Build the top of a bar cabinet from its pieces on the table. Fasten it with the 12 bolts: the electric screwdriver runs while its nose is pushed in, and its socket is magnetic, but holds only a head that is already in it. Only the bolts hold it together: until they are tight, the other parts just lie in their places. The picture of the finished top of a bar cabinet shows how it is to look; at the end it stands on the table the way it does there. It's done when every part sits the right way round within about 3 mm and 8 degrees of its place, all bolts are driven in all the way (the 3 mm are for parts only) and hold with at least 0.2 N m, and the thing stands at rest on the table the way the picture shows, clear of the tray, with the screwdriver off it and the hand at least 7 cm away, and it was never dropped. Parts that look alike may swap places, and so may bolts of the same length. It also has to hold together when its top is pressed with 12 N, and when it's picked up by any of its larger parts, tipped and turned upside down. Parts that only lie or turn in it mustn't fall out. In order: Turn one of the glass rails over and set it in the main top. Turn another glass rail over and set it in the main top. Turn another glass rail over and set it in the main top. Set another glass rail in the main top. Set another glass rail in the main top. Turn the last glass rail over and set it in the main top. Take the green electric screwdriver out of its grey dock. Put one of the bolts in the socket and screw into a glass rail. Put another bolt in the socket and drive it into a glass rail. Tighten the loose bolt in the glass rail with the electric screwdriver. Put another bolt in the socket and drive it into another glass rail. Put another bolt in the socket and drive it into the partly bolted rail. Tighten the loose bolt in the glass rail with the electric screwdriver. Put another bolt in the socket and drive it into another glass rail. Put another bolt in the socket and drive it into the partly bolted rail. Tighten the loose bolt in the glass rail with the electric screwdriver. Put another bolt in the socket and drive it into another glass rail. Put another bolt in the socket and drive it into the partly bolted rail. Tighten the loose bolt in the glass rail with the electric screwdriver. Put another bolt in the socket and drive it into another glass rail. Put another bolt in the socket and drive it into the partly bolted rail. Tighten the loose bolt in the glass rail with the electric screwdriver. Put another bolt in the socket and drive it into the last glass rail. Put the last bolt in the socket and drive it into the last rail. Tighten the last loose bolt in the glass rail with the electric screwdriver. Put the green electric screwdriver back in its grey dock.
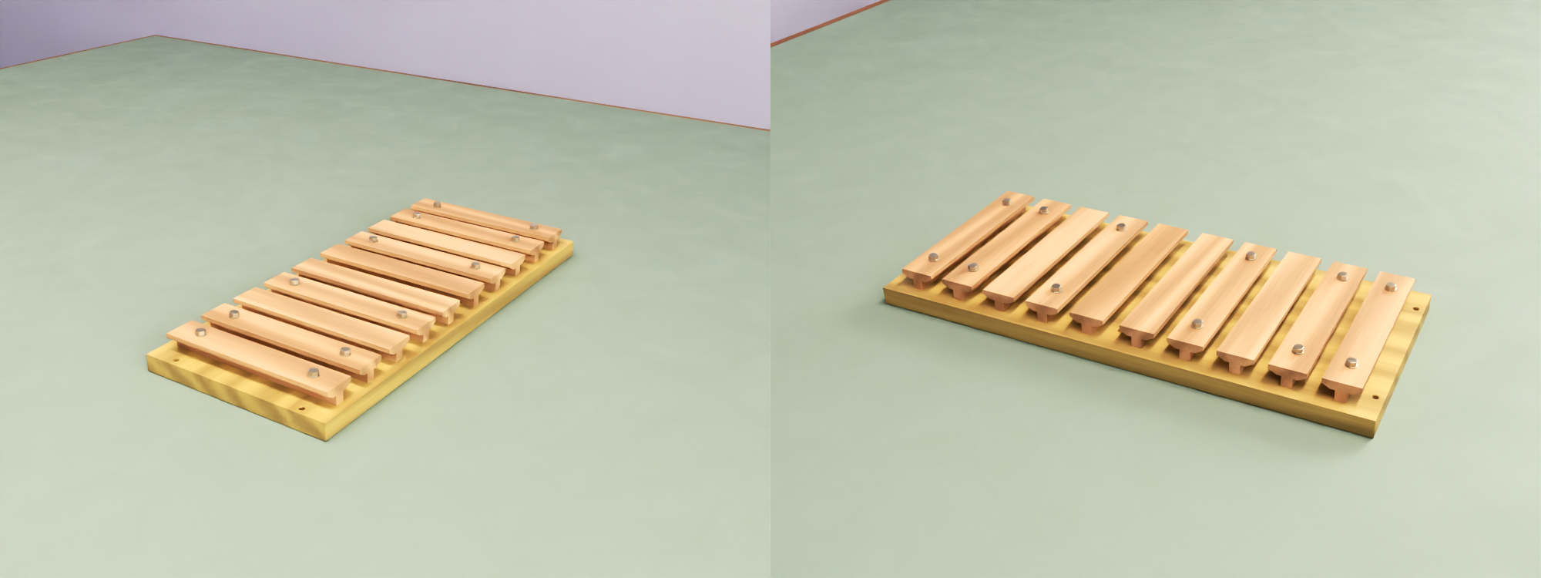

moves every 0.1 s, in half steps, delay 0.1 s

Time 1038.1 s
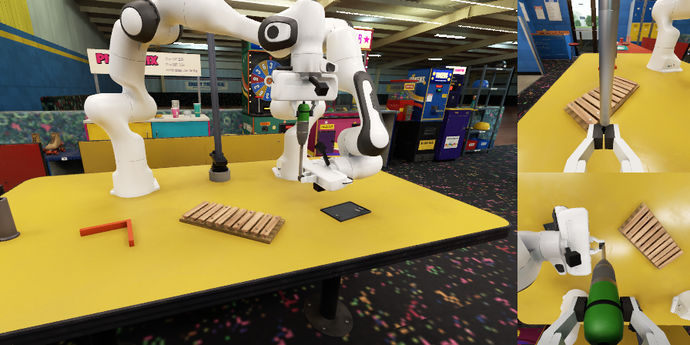C517 R534517446500600500405500469036e419451477 L534567445405511471471500596002e559452504

R501494498
hold
hold
hold
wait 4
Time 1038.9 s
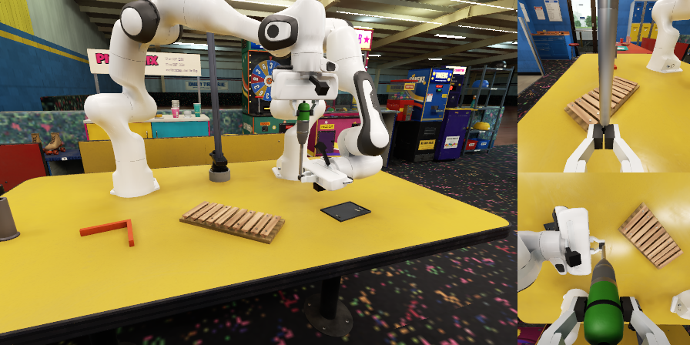C517 R535517446500600501405501469036e419451476 L534566445405511471471500596002e559452504

hold
hold
R498500499
R498502499
R498502499
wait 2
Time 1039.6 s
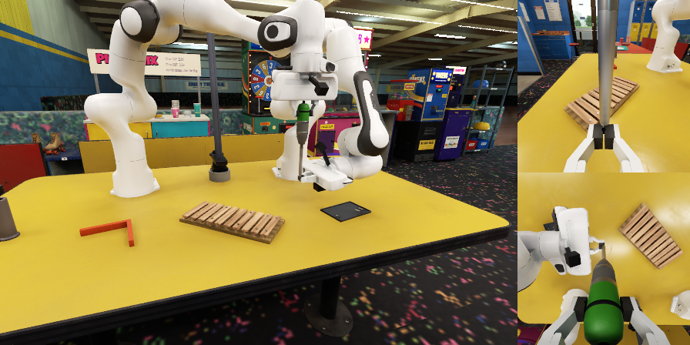C517 R534517446500600501405501469036e419451477 L534567445405511471471500596002e559452504

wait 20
R500502500
R500504500
R498506499
R499510497
R499510497
R501512498
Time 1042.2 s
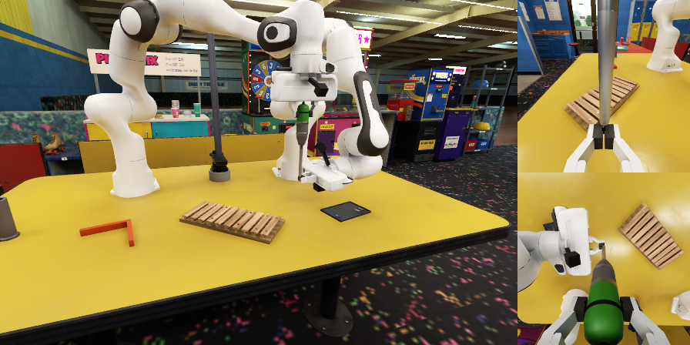C517 R534518446501600501405501469036e418451476 L534567445405511471471500596002e559452504

R499510497
hold
hold
R501506498
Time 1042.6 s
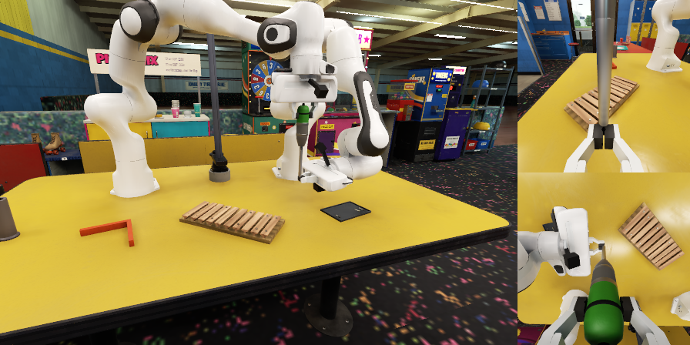C517 R534518445501600501405501469036e418451476 L534567445405511471471500596002e559452503

hold
R500502500 L500498500500498500505
R500498500
R500498500 L500496500500500500490
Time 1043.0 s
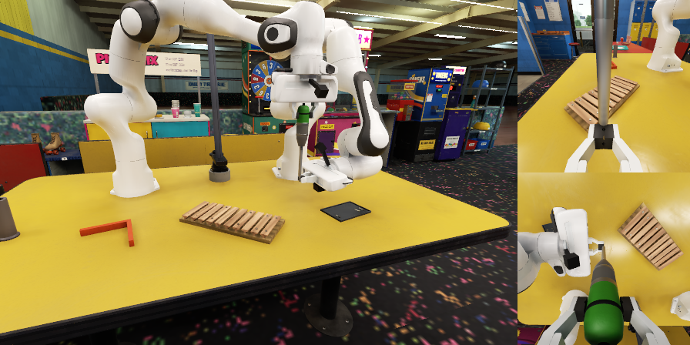C517 R534518445500600500405500469036e419451476 L534567445405511471470500596000e559452504

R500500500 L500498500
R500500500
L500498500499500502505
L500498500
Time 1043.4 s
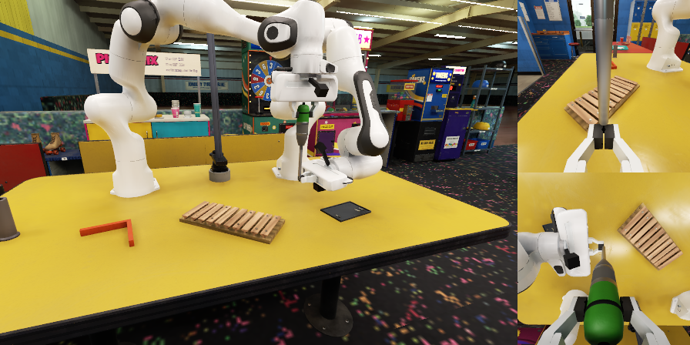C517 R534518445500600501405500469036e419451476 L534567445405511471471500596002e559452504

hold
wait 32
L500500500500500500515
L500500500500500500509
hold
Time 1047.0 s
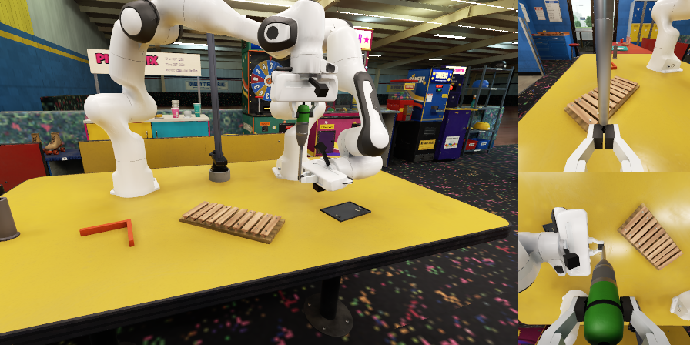C517 R534518445500600501405500469036e419451476 L534567445405511471471500596008e559452503

hold
R500496500 L508500502
R502494501 L522500505
R502492501 L543504511501506496500e508506496
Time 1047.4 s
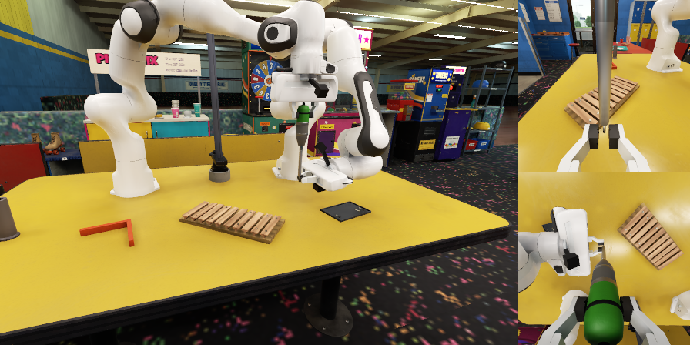C517 R534518445500600501405500469036e419451476 L535567445405511471471500596011e560452503

R500490500 L561506521502518492500
R498486499 L557506520501534490500
R499478502 L538506514502550486500
R485480500 L518506510501560482500
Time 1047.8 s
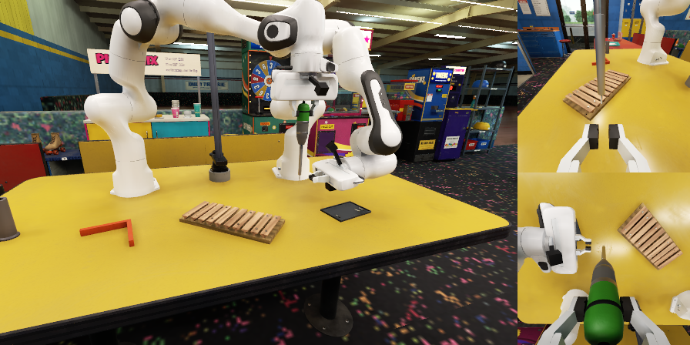C517 R534516445500600501405501469036e418451476 L546568449402517487487500599011e562455501

R458492495 L514508509498562479500
R435508488 L514508509496562480500
R424518487 L516508509495562482500
R421524490 L517508507493562481500
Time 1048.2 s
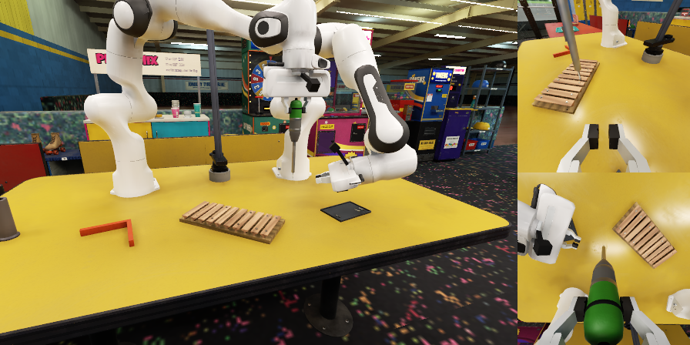C517 R525516444501600501405501469036e409445480 L550569451410531529531500595011e560458496

R419524490 L517508507491562482500
R418522489 L517508505488564484500
R416518487 L519510506488564486500
R416516489 L519508506485562487500
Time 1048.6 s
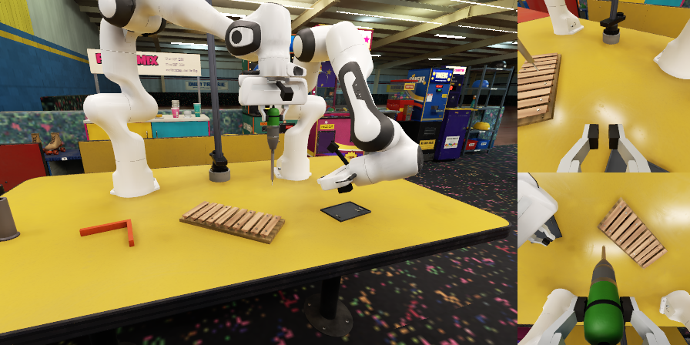C517 R510521442501600501405501469036e400440484 L553570452431542559565500576011e556460494

R418518489 L519508506483562486500e461494503
R416520493 L519508506483562488500
R414520494 L517508505481562492500
R411518496 L520508504481562494500
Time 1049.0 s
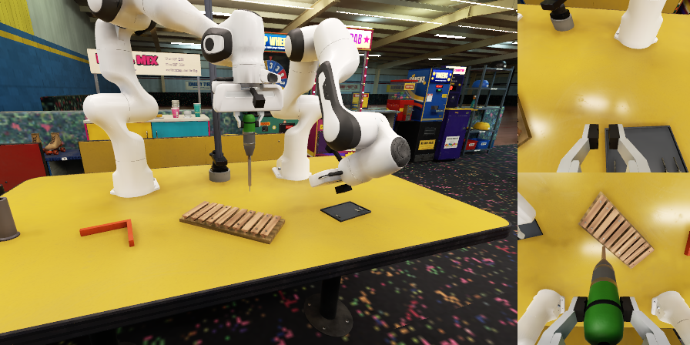C517 R489526440501600501405501469036e387436493 L558572454471556577593500536011e548458494

R411520489 L519508500478564495500
R414522486 L519508500478564497500
R417522485 L519506500479562500500
R418522489 L519508500480562502500
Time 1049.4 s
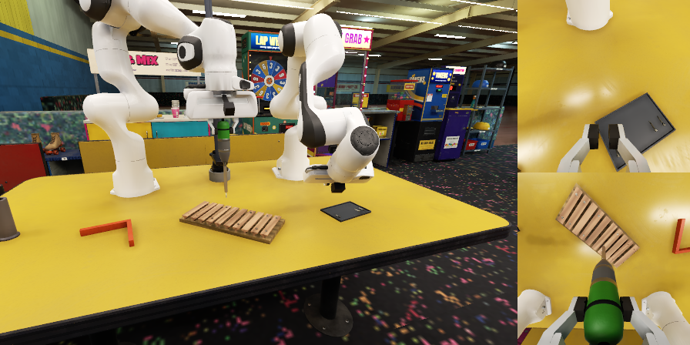C517 R471531438501600501405501469036e378435500 L563574454506568573600500491011e544453500

R418522489 L519508500480562504500
R429526493 L517508499479562506500
R449530495 L517506499481562509500
R471530497 L517506499482562511500
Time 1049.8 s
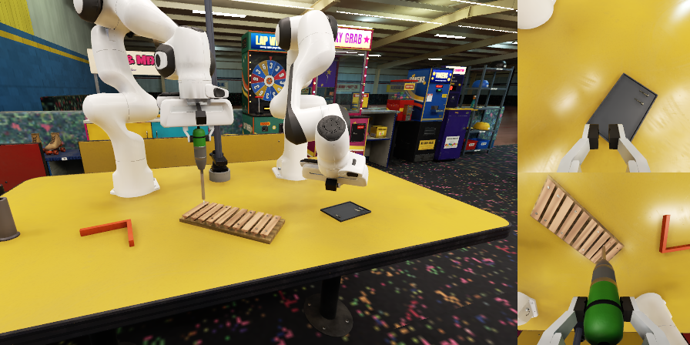C517 R455537436501600501405501469036e372435505 L567575454533577554586500449011e543447509

R488526498 L515506498483560514500
R496518501 L513506500486560517500
L513508500488560517500
L515508500488560517500
